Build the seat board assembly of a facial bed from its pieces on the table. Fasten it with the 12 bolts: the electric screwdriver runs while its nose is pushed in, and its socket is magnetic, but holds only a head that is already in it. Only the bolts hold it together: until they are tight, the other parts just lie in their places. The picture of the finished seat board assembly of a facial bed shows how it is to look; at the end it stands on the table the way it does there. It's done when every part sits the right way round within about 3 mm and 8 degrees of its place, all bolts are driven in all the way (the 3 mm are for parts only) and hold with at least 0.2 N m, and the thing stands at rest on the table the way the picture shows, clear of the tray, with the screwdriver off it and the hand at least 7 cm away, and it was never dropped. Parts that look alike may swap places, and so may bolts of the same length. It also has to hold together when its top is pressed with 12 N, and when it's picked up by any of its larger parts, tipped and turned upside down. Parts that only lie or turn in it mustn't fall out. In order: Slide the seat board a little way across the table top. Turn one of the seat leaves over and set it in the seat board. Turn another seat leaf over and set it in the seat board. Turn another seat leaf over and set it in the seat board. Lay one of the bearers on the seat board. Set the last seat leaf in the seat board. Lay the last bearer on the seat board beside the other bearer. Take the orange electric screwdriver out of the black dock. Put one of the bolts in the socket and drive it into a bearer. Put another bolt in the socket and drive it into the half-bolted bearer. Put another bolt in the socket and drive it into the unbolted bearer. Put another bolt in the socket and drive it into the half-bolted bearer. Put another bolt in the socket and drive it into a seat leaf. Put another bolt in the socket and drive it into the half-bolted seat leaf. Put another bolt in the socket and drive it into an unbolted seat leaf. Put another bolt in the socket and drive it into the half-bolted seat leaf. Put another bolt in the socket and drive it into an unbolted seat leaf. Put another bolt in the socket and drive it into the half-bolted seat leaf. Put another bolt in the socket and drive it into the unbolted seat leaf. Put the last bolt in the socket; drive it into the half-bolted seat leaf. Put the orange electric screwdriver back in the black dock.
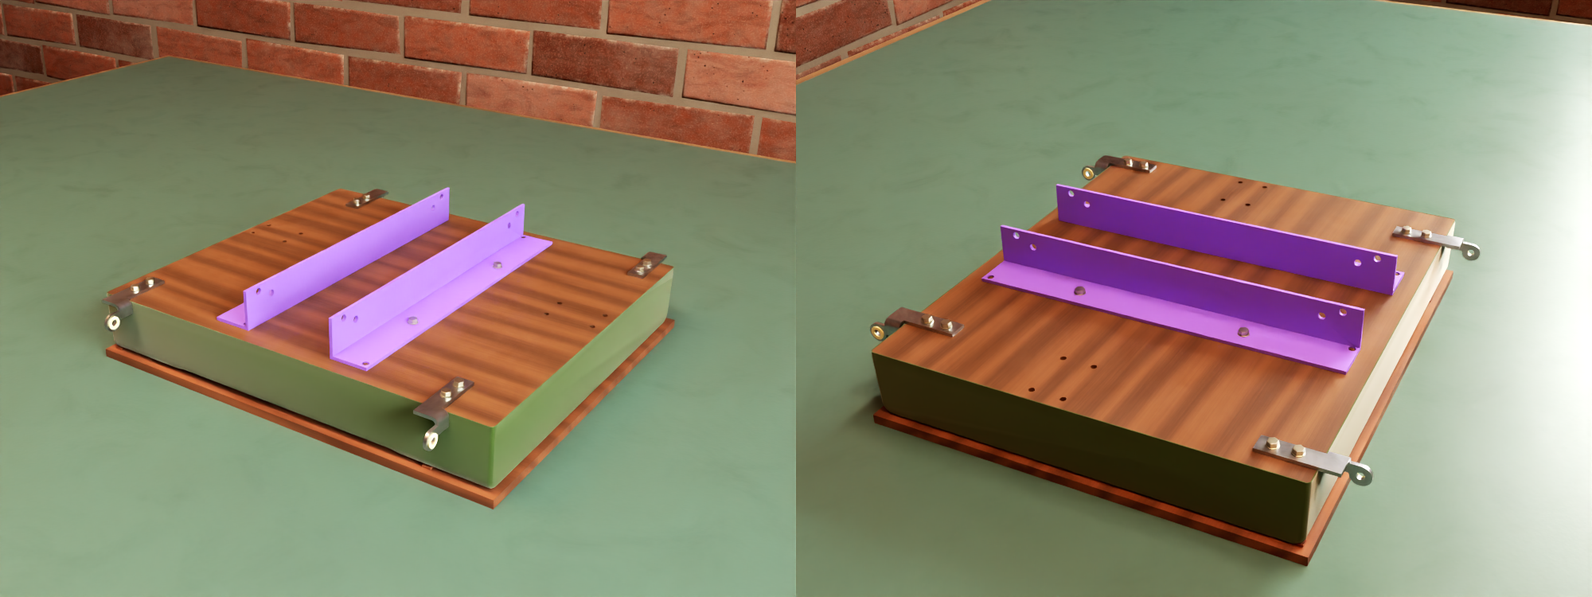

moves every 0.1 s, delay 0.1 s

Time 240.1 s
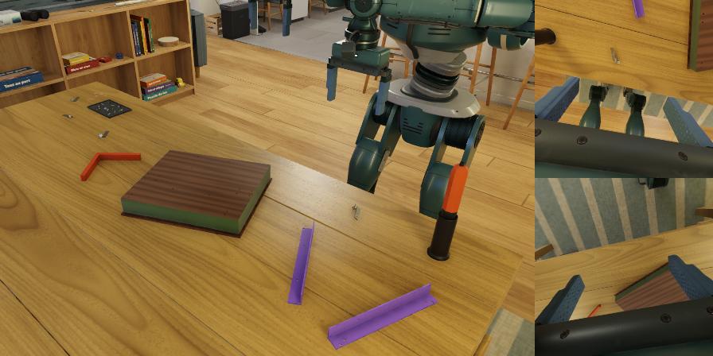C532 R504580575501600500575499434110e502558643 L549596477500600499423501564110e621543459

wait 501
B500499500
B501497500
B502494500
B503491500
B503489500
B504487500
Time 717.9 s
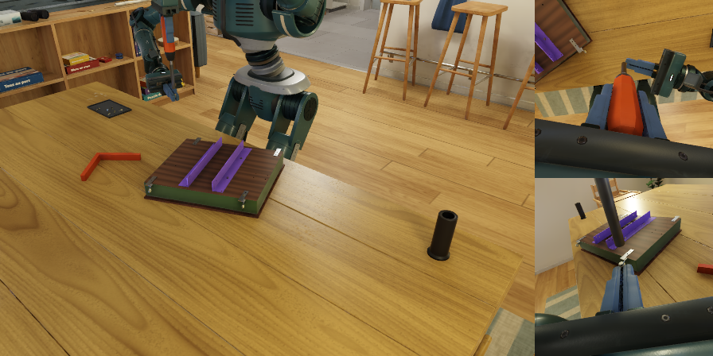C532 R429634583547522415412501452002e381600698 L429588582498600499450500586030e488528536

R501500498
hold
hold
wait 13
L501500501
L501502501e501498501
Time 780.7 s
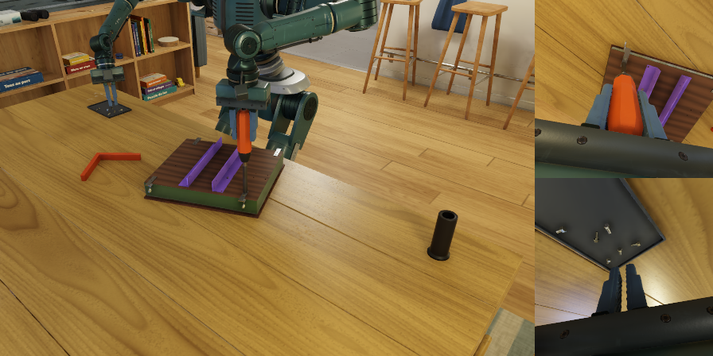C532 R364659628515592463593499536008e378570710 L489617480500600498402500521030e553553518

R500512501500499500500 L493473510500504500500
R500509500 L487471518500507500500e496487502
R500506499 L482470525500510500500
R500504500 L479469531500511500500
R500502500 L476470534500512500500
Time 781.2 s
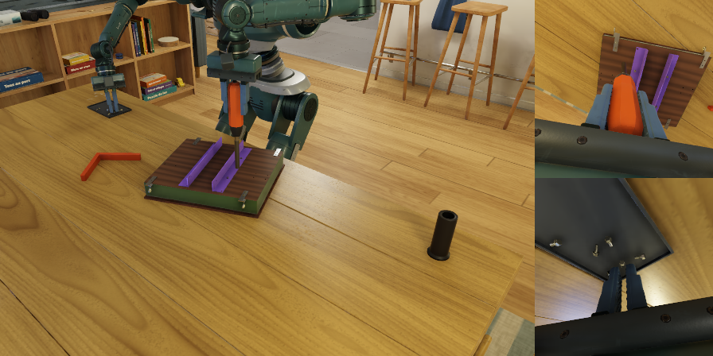C532 R364664628515592463593499537008e377574708 L483602489500600498405500532030e552548519

L476471535500513500500
R500500500500500500497 L476473535500513500500
L475476536500513500500e482483501
R500501500500500500497 L474477536500514500500
L473479537500514500500
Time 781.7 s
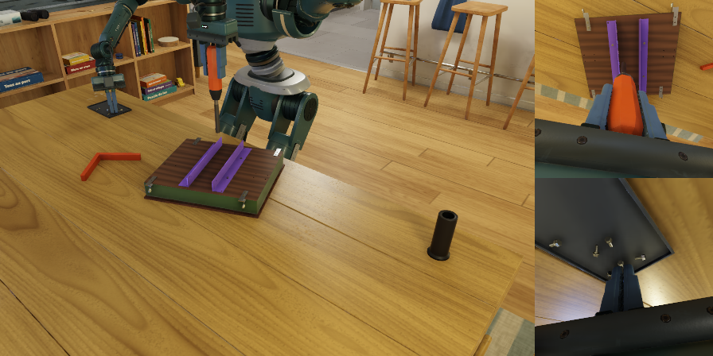C532 R364664628515592463593499537002e377574708 L469588508499600498416501554030e544541519

L472481538500514500500
L471484538501515500500e472485503
R500499500 L470487539501515500500
R500496500 L470491540500515500500
R501491499499498500500 L470494541500515500500e466489507
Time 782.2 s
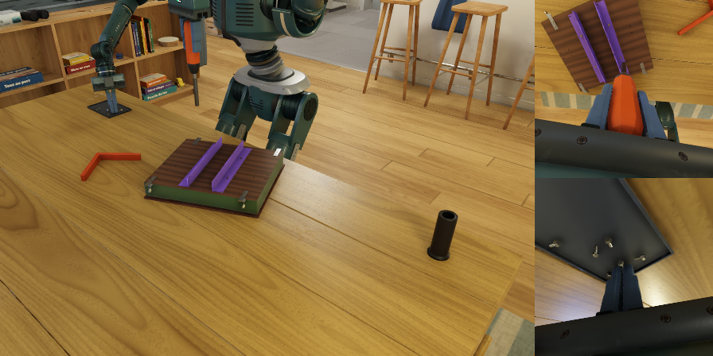C532 R364664628515592463593499537002e377574708 L454579529499600499435501576030e529533520

R503486497498494502500 L470496541500515500500
R508483493496487504500 L471499541500515500500
R514484487493479507500 L471504541500516501500e464495511
R519486484491472510500 L471507540501515501500
R522488482489468512500 L471510540501515500500
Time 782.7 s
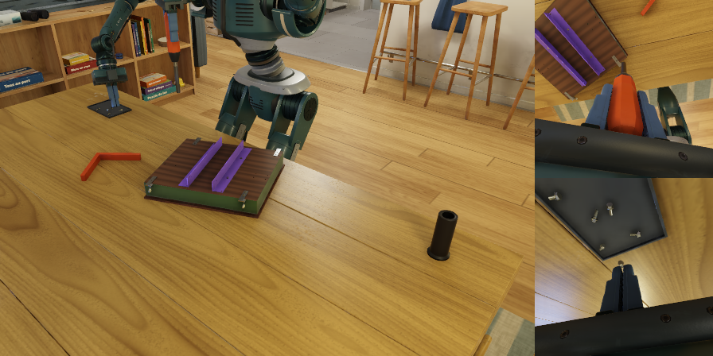C532 R370656623518590459576513563002e378572709 L436580554499600499462501592030e505528527

R522489482488468512500 L472513539500514500500e463502515
R522489482487468513500 L473515537500513500500
R522488482486467514500 L477515532500512500500
R523488483487468515500 L484512523500509501500
R523487483487469515500 L491507514500505501500
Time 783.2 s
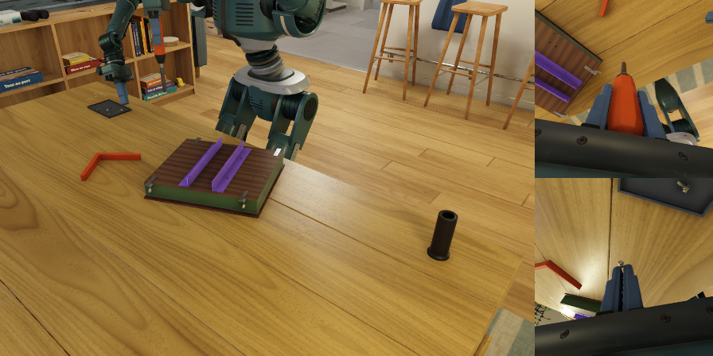C532 R380651615522585452527542587002e377572708 L423587571499600499483501599030e489530534

R523487482486469516500 L496503506
R522488483485469516500e496501494
R522488484485470516500 L501499500
R522487483485471517500 L501498500
R523488482484471518500
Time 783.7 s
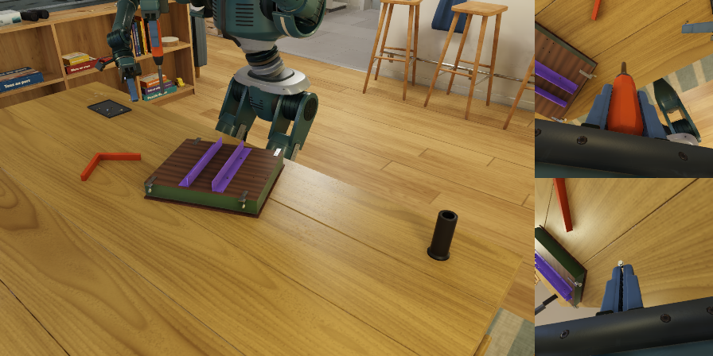C532 R391644605527578444462562569002e376573706 L422589574498600499486500599030e486532535

R522488482484472518500
R522487483484472518500
R523487483483472519500
R523487482482473520500
R523488482483474520500
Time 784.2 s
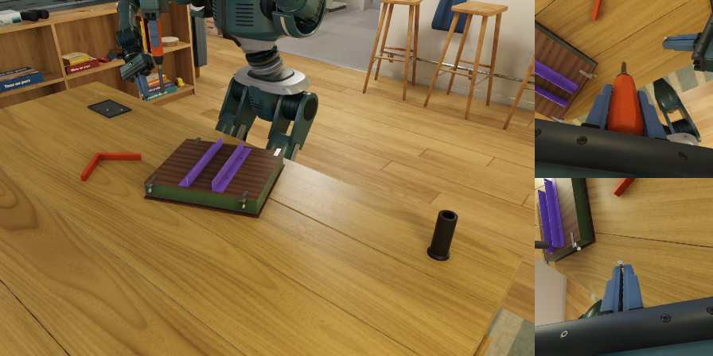C532 R403637595532571437417553516002e374577701 L422589574498600499486501599030e486532536

R523488482482475520500
R522488482482476520500
R522488483483477520500e494505483
R518489485485480518500
R513492489489486513500
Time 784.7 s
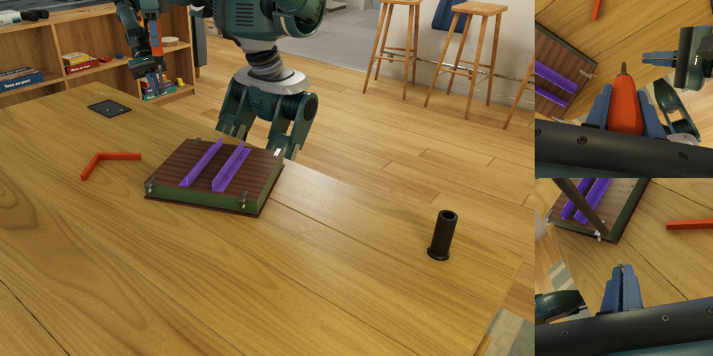C532 R415630585537562431408514463002e371581693 L422589574498600499486501599030e486532536

R508495494493491508500
hold
R501499500
R501500500
R500500500500500500500
hold
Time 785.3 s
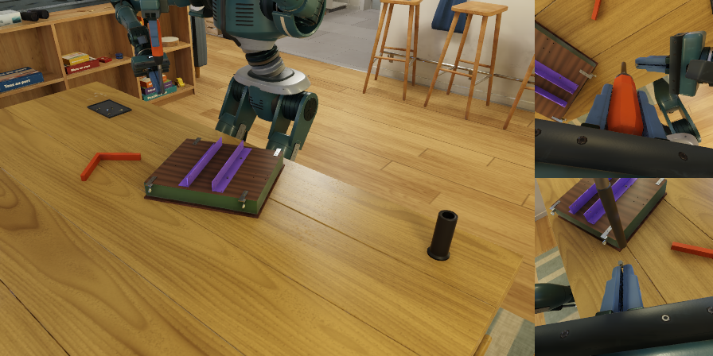C532 R418628582538560430412501452002e370582689 L422589574498600499486501599030e486532536

hold
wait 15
R501501499 L500499500500499500500
R501502497 L500497500500495500500e502495502
R502504495 L500496500500490500500
R505507493 L500497500500488500500
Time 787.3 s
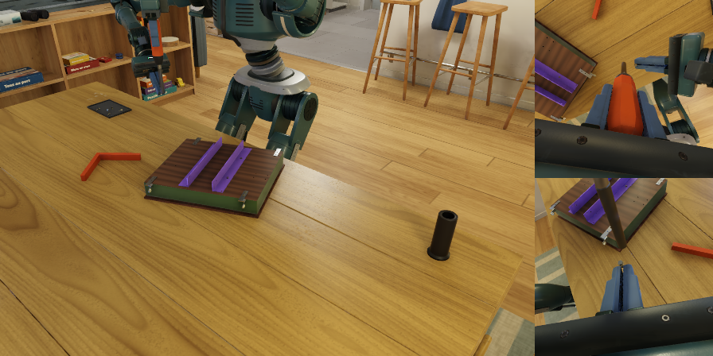C532 R418629582539560430412501452002e370583688 L422589574498600499483500598030e486531536

R506510491 L501499500500489500500
R506511489 L501501499500493500500
R506509490
R504506493 L500501500
R502504496
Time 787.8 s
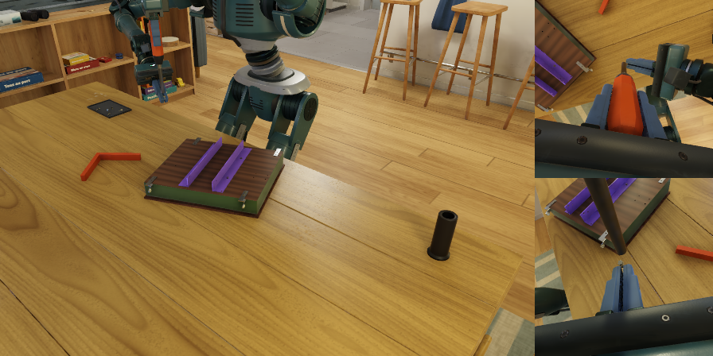C532 R421634576539560430412501452002e369588682 L422588574499600499468501595030e487530536

hold
hold
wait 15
L501500500
L502503500
L502506501
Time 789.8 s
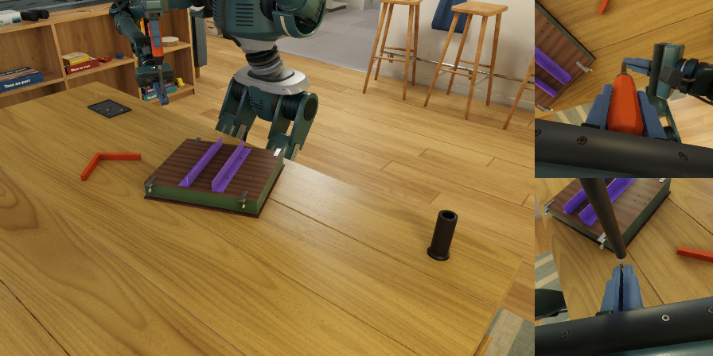C532 R421635575538560430412501452002e369589681 L422589574499600499468501595030e487530536

L502508502
L502507501
L501506501
L501503500500497500500
L500501500500495500500
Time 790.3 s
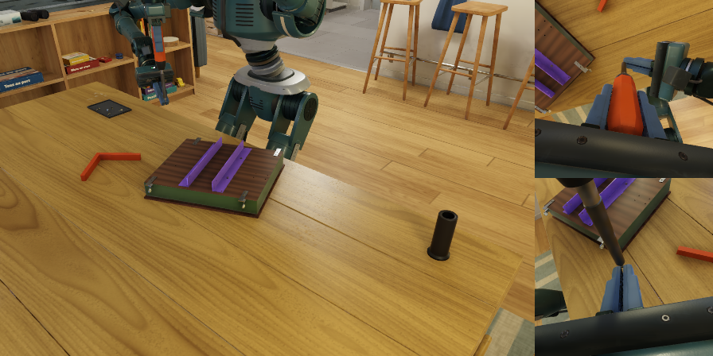C532 R421635575538560430412501452002e369589681 L423593574499600499468501595030e487531535

R500499500 L500500500500491500500
L500500500500488500500
L500500500500486500500e502494502
L501500500500486500500
L501500500500487500500
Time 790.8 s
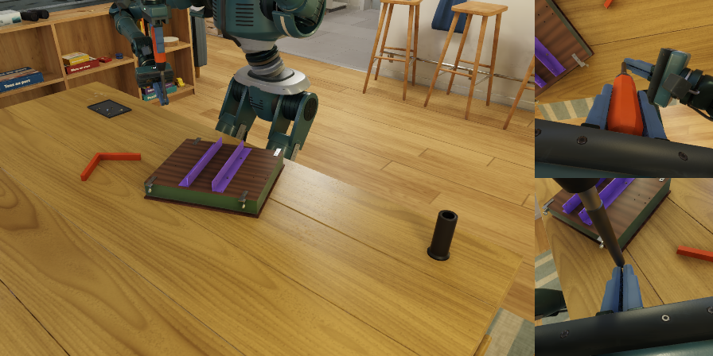C532 R421635575538561430412501452001e369589681 L423593574499600499451501587030e487530536

L501500500500490500500
L500500500
L500501500500501500500
L500501500500504500500
L500500500500504500500
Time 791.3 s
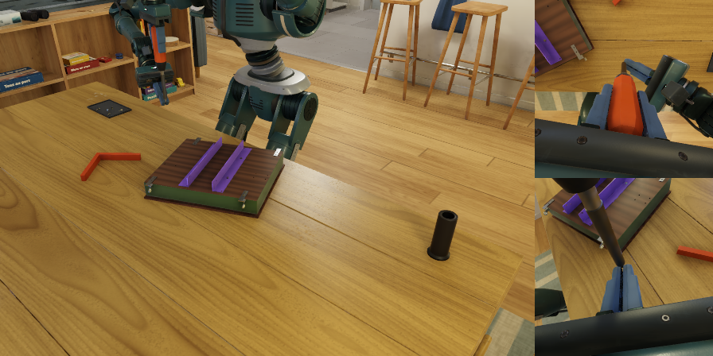C532 R421635575538561430412501452001e369589681 L423593574499600499440501580030e487529536

hold
hold
hold
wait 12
L500500500500497500500
L500500500500493500500
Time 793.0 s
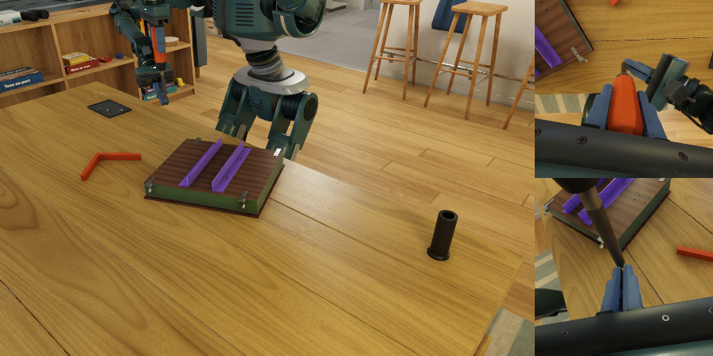C532 R421635575538561430412501452001e369589681 L423593574499600499442501582030e487529536

L500500500500486500500
L500500500500480500500
L501501500500477500500e502492504
L501500500500476500500
R500499500499500500500 L501500500500476500500
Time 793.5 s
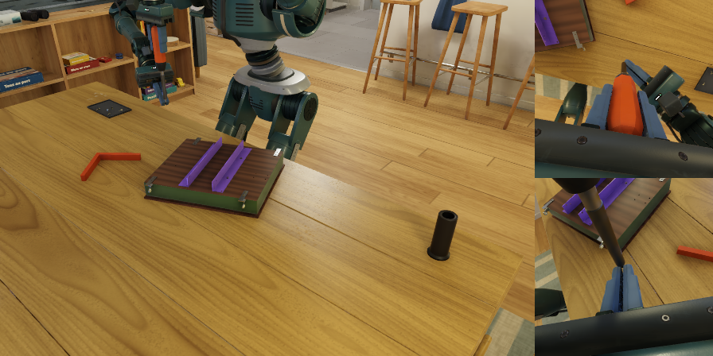C532 R421635575538561430412501452002e369589681 L424594574499600499419500558030e487527537

R500499500 L500501500500476500500
L500501500500475500500
L500500500500475500500e501491506
L501500500500475500500
L500500500500476500500
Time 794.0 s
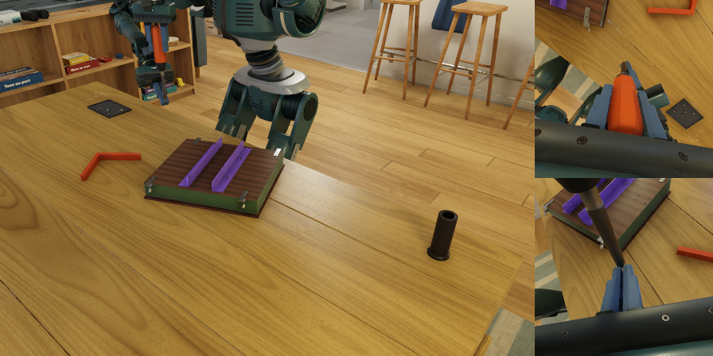C532 R421635575538560430412500452001e370589681 L424593574500600499401501515030e488523540

L500500500500476500500
L500500500500476500500
L501500500500479500500
L501500500500484500500e500493506
L500500500
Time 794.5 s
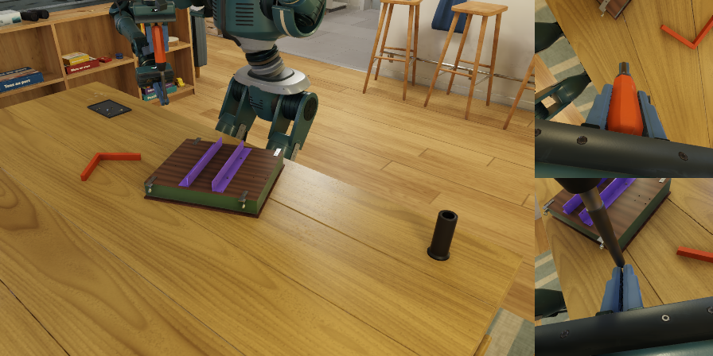C532 R421635575538560430412500452002e370589681 L424594575501600499404501472030e489520542

L500500501499500500500
L500501501500503500500
L500500500500504500500
hold
L500500500
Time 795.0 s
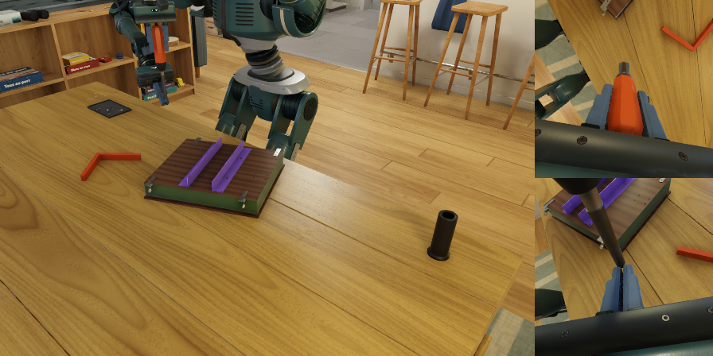C532 R421635575538560430412500452002e370589681 L424594575501600499404500472030e489519543

hold
hold
hold
hold
hold
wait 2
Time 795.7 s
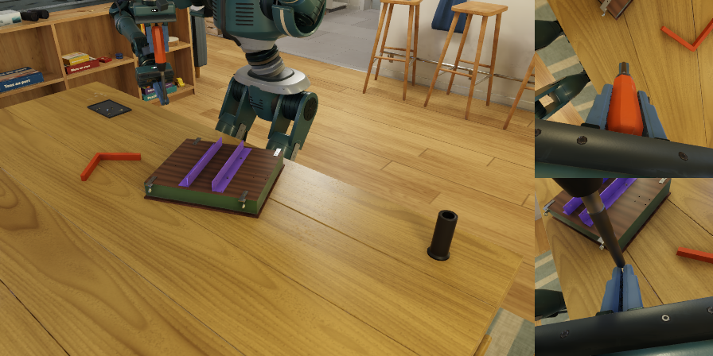C532 R421634575538560430412500452001e370589681 L424594575501600499404501472030e489519543

hold
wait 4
L500499500500501500500
L500499500500503500500
L500499500500506500500
L500499501500510500500
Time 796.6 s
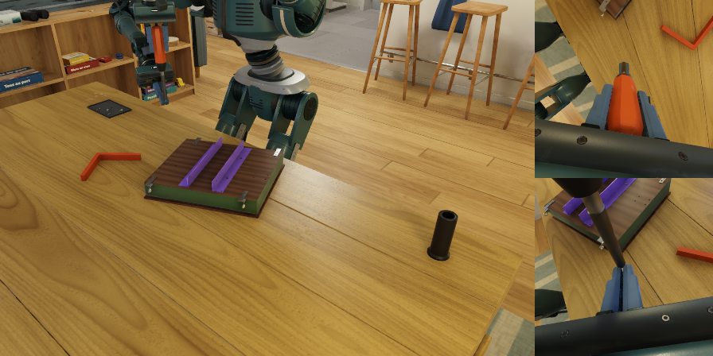C532 R421634575538560430412500452001e370589681 L424594575501600499403501476030e489519543

L500499501500512500500
L500499500500514500500
L500499500500514500500
L500499500500512500500
L500499500500509500500
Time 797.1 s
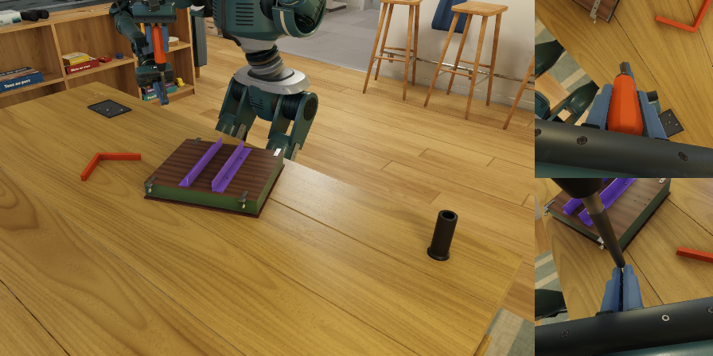C532 R421634575538560430412500452002e370589681 L424594575500600498400500499030e488522541

L500499500500503500500
L500499500500498500500
L500500500500497500500
L500500500500497500500
hold
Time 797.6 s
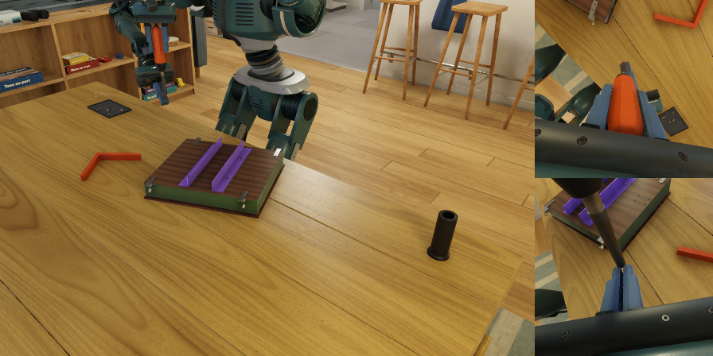C532 R421635575538560430412500452002e370589681 L424594575501600498400501502030e488522541

L500499500500499500500
hold
hold
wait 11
R500500500500500500514
R500500500500500500505
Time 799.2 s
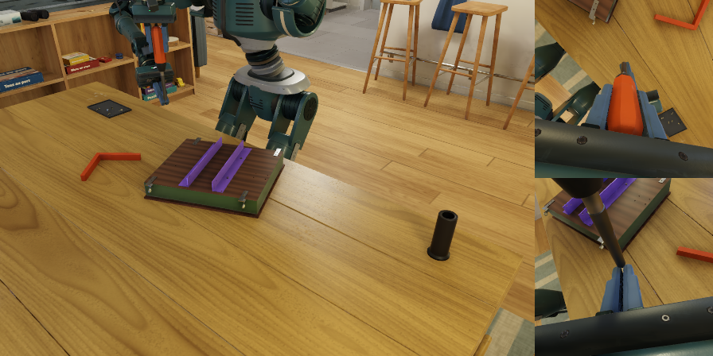C532 R421635575538560430412500452002e370589681 L424594575501600498400501500030e488522541

hold
hold
R500500500500500500504
L500498500
L500496500
